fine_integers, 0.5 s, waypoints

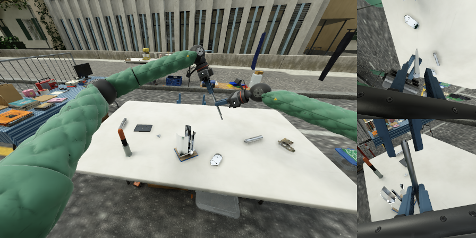R 807 -129 359, 37 78 -51, 90 -43 0, 11. L 828 -83 425, -22 -47 -85, 97 -20 -14, 35. Base. Camera 154 9 677, 82 12 -56, 14 -99 0
80700,-12858,35871,-19809,-12526,-11331,1117,82788,-8279,42534,21622,18241,-7208,3482,0,0,0

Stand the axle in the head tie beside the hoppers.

80749,-12864,35866,-19800,-12519,-11343,1,82801,-8302,42565,15943,25038,-8234,3482,1,1,-2
